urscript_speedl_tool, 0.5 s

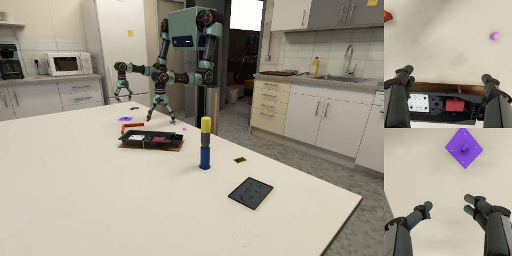R -505 348 1550, 0 100 0, -77 0 -63, 60, tips 0 -39 145, 12 38 147, -12 39 147. L -176 371 1141, -3 100 -1, 99 2 -15, 126, tips 0 75 145, 12 -74 147, -12 -74 147. Base. Camera 1221, 0 35 94, 100 0 0

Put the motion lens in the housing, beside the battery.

speedl(in_tool([0.000, 0.000, 0.000, 0.00, 0.00, 0.00]), a=5) # right
rq_move(133) # right
set_thumb([0.000, 0.000, 0.000]) # right
set_index([0.000, 0.000, 0.000]) # right
set_middle([0.000, 0.000, 0.000]) # right
speedl(in_tool([0.064, 0.093, 0.011, -0.02, 0.02, 0.16]), a=5) # left
rq_move(56) # left
set_thumb([0.000, -0.033, -0.001]) # left
set_index([0.000, 0.038, 0.000]) # left
set_middle([0.000, 0.037, 0.000]) # left
set_base([0.000, 0.000, 0.000])
